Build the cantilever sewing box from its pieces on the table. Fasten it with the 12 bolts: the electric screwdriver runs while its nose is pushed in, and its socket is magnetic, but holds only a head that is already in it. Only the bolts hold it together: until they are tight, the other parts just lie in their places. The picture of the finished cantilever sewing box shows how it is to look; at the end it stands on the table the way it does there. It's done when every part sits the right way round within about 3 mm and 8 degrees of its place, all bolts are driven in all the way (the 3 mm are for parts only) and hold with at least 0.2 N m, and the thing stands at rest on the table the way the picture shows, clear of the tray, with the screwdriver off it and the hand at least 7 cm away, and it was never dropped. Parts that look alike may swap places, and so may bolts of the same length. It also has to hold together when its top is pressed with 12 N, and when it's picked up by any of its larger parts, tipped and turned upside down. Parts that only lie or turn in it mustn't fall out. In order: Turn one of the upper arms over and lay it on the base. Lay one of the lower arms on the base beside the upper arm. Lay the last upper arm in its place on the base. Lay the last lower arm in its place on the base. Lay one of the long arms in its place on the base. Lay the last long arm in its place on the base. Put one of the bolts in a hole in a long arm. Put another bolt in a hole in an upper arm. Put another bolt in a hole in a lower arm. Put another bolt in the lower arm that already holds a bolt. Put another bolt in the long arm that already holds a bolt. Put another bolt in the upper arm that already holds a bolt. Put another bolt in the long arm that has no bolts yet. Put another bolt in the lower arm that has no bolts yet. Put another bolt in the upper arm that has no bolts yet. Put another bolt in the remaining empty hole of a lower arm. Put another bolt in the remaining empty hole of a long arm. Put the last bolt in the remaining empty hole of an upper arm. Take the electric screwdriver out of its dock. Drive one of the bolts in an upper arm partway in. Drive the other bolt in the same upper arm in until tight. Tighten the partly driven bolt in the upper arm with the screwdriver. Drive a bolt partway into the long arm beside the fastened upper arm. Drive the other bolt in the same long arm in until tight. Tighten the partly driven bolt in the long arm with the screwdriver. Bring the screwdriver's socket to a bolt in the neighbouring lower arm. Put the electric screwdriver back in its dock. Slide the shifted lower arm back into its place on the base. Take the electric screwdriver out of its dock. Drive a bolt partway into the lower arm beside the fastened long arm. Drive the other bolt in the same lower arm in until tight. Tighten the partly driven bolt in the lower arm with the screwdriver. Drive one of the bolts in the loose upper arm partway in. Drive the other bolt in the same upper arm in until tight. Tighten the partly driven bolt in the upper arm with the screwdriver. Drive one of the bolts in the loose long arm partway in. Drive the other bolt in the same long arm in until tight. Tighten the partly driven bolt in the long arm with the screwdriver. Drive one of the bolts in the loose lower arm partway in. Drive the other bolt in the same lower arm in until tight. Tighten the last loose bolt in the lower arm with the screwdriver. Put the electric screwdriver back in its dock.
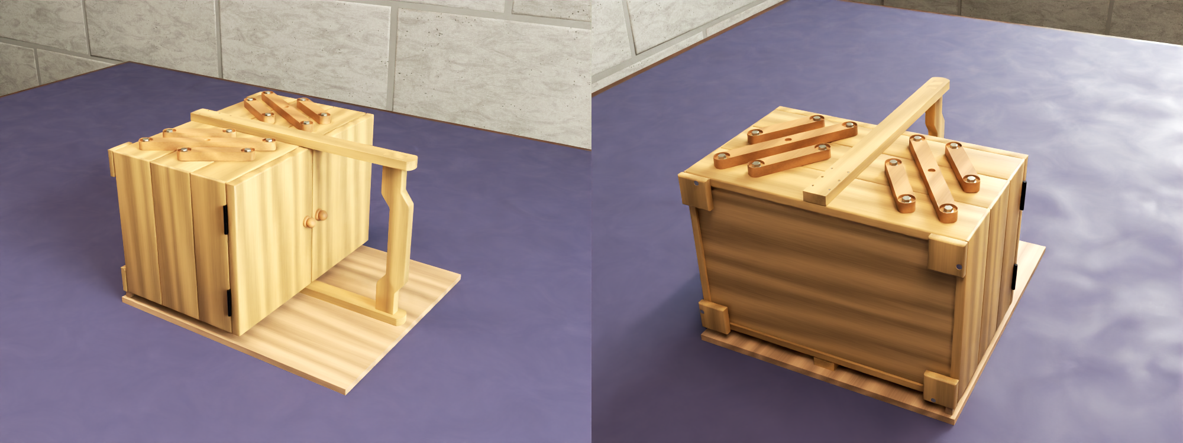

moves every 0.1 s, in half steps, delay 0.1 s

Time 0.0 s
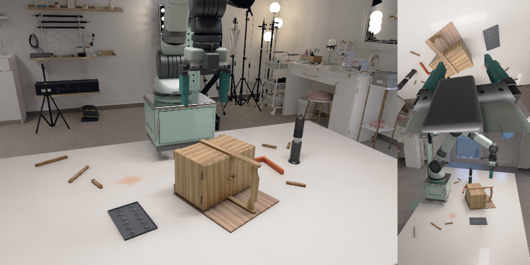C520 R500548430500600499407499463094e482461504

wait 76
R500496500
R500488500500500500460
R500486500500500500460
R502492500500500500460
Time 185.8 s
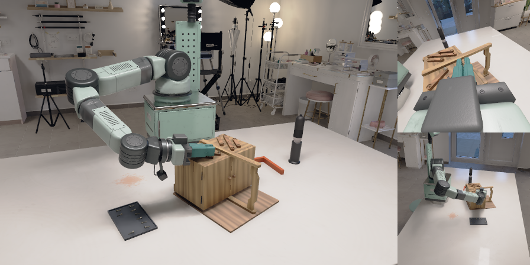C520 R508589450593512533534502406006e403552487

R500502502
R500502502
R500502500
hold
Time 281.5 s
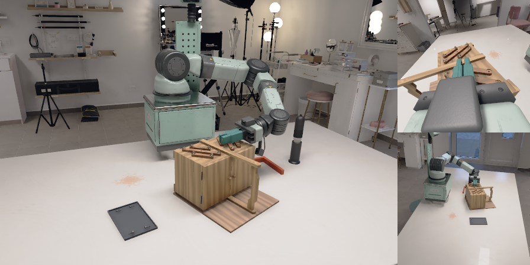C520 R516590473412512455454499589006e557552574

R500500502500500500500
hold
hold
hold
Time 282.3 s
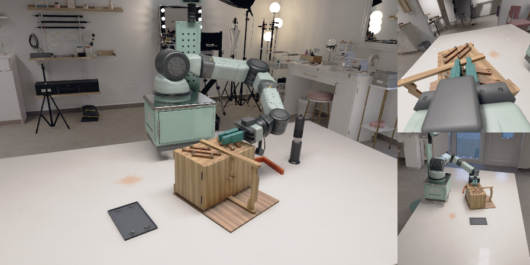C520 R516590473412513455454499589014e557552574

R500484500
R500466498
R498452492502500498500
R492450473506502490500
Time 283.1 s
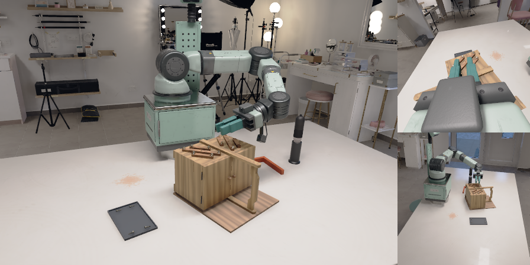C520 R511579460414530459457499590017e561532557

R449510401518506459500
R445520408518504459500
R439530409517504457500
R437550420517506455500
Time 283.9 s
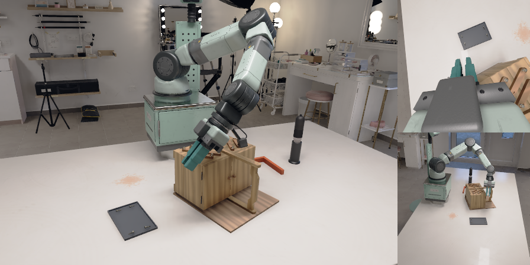C520 R487594426443580479464499593012e542504504

R426576463515504456500
R424574474515506456500
R424574482513506456500
R428574491512504461500
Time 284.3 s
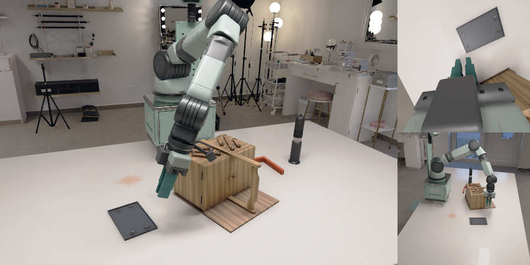C520 R471610417470595491468499595012e512499478

R441572501509504465500
R460566505507502476500
R479556505503502487500
R495538503
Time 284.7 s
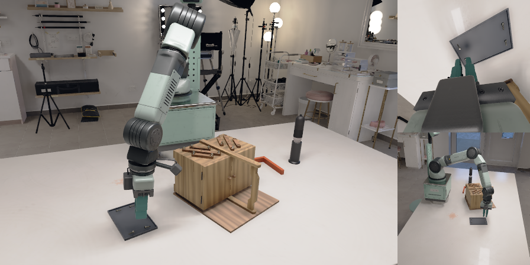C520 R458625416494600498471500596012e485505465

R496522501
hold
hold
hold
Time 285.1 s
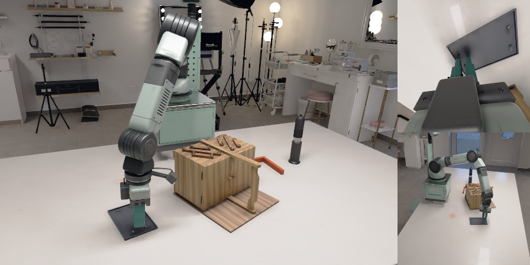C520 R457630417496600498471500596012e482508463

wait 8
R504504501
R511512502
R511516504
R504514501
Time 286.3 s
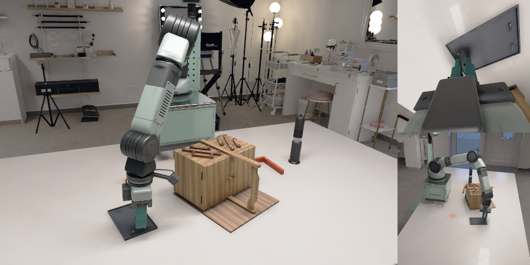C520 R459632417496600498471500596012e482509463

R500510502
hold
R499502504
R499500504
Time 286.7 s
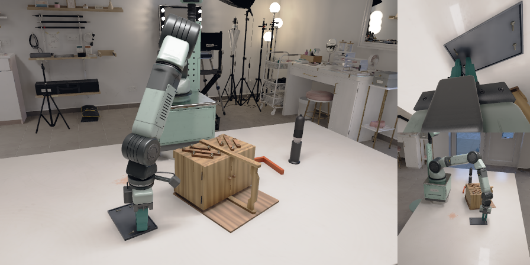C520 R459634417496600498471500596012e483510462

R497498507
R497498507
R498502502
R500504500
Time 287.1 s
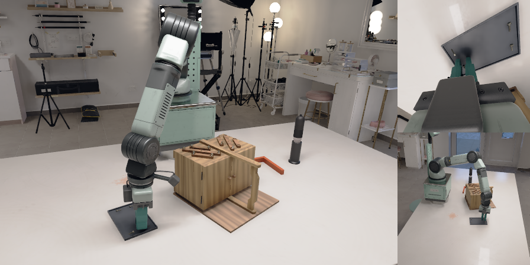C520 R458634419496600498471500596012e482509463

R500506500
R500506500
R500506500
hold
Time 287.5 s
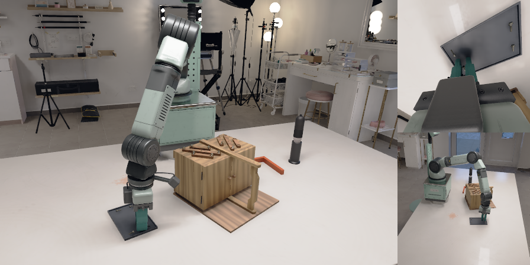C520 R458635419496600498471500596012e482510462

R498502500500500500488
hold
hold
R500502500
hold
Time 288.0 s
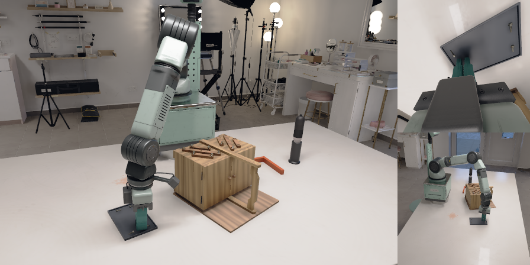C520 R458635419496600498471500596006e482510462

hold
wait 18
R500496502
R500486502
R502466500
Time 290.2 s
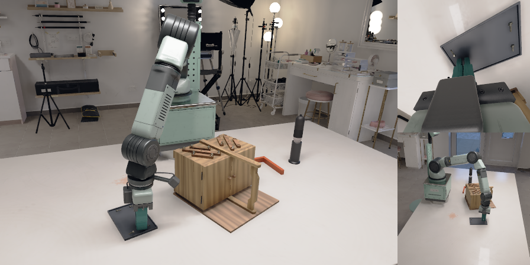C520 R458634419496600498471500596006e482510462

R506448501500500502500
R524434505497500507500
R543424511497500513500
R570418519495500522500
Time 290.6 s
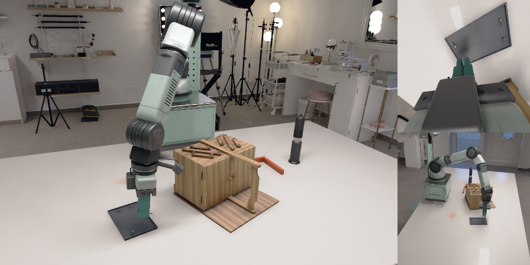C520 R462623419493600497471501596006e486502466

R582420529494500528500
R590420535492500528500
R589420540492496528500
R588418544491488531500
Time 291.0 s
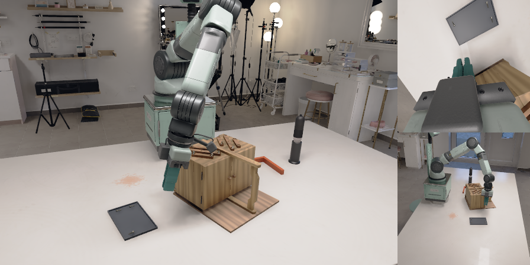C520 R479605426474596491471501596006e511492482

R579420544491478531500
R580426546490468527500
R578436548489462523500
R577456552491458516500
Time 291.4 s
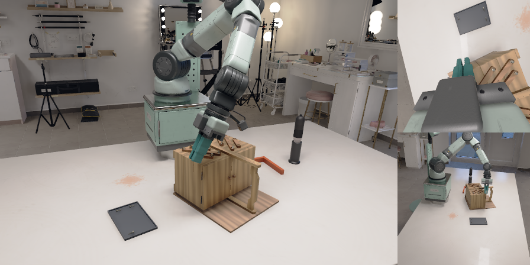C520 R497589435459588478454501589006e532487507

R576478555496458509500
R572492558499458504500
R566498559500460502500
R558500557500464500500
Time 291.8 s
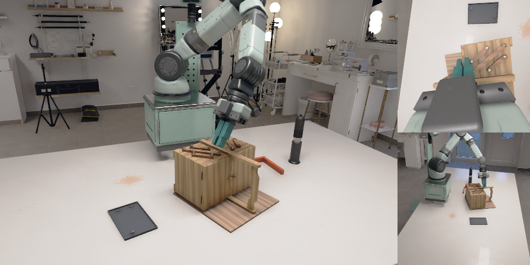C520 R512584447463585462429500570006e538482529

R548502551500468498500
R530502532500480500500
R516500517500490500500
R506500507502496500500
